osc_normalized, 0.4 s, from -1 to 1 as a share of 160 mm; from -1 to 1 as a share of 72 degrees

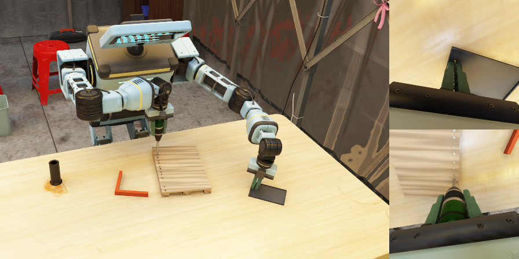R 327 40 158, 0 0 -100, 0 -100 0, 38. L 637 359 17, -8 -10 -99, 63 77 -13, 4. Base. Camera 1734 -542 1150, -74 40 -54, 42 90 9

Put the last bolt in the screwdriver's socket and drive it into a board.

[0.000, 0.000, 0.000, 0.000, 0.000, 0.000, 0.99, 0.004, 0.007, 0.002, 0.000, -0.003, 0.000, 0.88, 0.000, 0.000, 0.000]
